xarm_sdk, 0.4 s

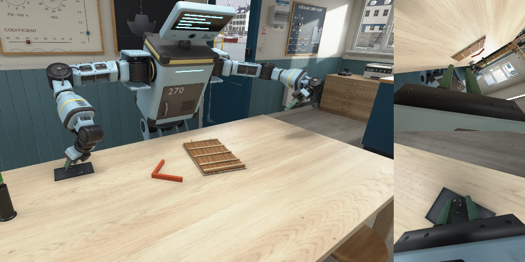R 185 -616 790, -53 -36 -77, -57 82 0, 30. L 466 456 960, -17 -81 -56, 58 -54 60, 28. Base. Camera 1239 -709 1321, -76 54 -37, 57 82 3
right.set_servo_cartesian([185.3, -616.3, 789.7, -180.0, -40.1, -145.6])
right.set_gripper_position(230)
left.set_servo_cartesian([465.7, 455.9, 959.6, 133.1, 34.3, 16.0])
left.set_gripper_position(217)
base.move(0.0, 0.0, 0.0)

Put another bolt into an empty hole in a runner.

right.set_servo_cartesian([184.4, -616.5, 785.1, -179.9, -40.1, -147.4])
right.set_gripper_position(102)
left.set_servo_cartesian([465.8, 455.8, 959.4, 133.1, 34.2, 16.0])
